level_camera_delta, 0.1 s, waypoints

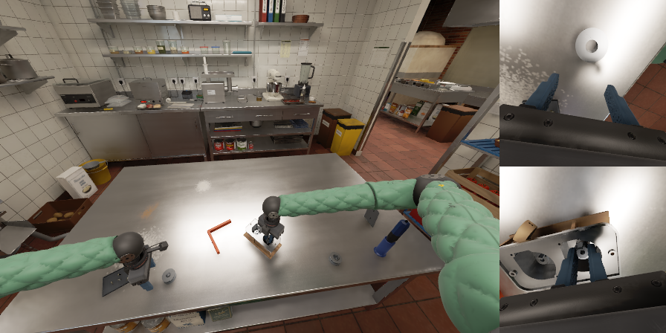R 90 721 439, -2 100 -3, 73 0 -69, 17. L -378 712 279, 0 100 1, 33 0 -94, 72. Camera 1532, 0 58 82, 100 0 0

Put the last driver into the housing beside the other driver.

R497506497503500498484 L500500500499501501500
